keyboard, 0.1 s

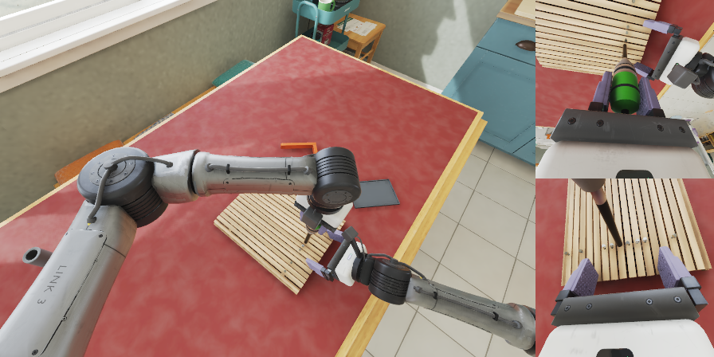R 149 633 175, -66 53 53, 63 0 78, 94. L 107 485 199, 0 100 -1, 78 -1 -63, 38. Base. Head 0 58. Camera 681, 0 84 54, 100 0 0

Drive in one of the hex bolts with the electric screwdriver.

L> f1 x10
